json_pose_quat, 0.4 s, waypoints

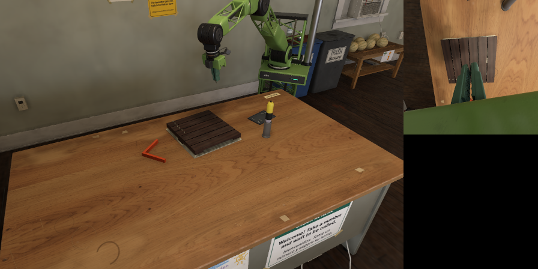R 1004 -180 310, -18 8 -98, 41 91 0, 6. Base. Camera 2251 253 876, -77 -32 -56, -38 93 -1
{"arm": {"position": [1.004, -0.180, 0.310], "rotation": [0.097, -0.208, -0.973, -0.023], "gripper": 0.006}, "base": [0.000, 0.000, 0.000]}

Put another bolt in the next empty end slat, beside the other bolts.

{"arm": {"position": [1.084, -0.239, 0.231], "rotation": [-0.033, -0.404, -0.914, 0.012], "gripper": 0.000}}
